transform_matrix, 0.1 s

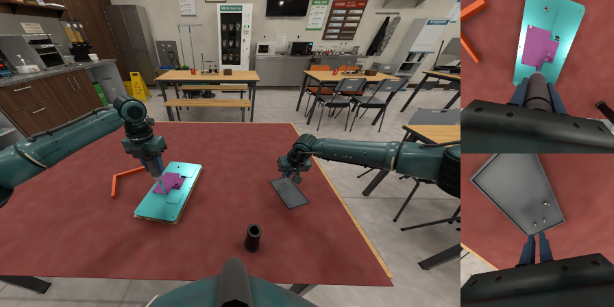R 587 -231 48, 31 0 -95, -1 100 -1, 10. L 493 268 165, 0 0 -100, -12 -99 1, 36. Base. Camera 115 1 527, 79 2 -61, 2 -100 0
right matrix: -0.950 -0.011 0.313 0.587 -0.013 1.000 -0.004 -0.231 -0.313 -0.008 -0.950 0.048; gripper: 0.010
left matrix: 0.993 -0.120 -0.003 0.493 -0.120 -0.993 -0.005 0.268 -0.003 0.005 -1.000 0.165; gripper: 0.036
base: 0.000 0.000 0.000

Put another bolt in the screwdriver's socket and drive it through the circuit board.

left matrix: 0.993 -0.121 -0.003 0.493 -0.121 -0.993 -0.005 0.268 -0.003 0.005 -1.000 0.160; gripper: 0.000
